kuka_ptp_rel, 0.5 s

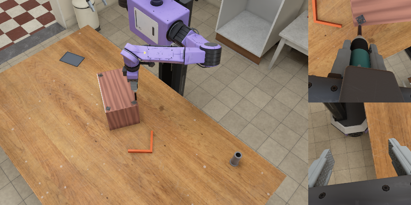R joints 93 146 86 112 -10 -140 113, 106 -527 986, -2 57 -82, 100 3 0, 94. L joints 144 59 51 117 -30 -106 39, 429 251 1093, 0 0 -100, -68 -73 0, 31. Torso joints 761. Base. Camera 929 951 2122, -39 -44 -81, -74 67 0

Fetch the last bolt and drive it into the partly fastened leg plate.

R: GRIP(94.0)
L: GRIP(0.0)
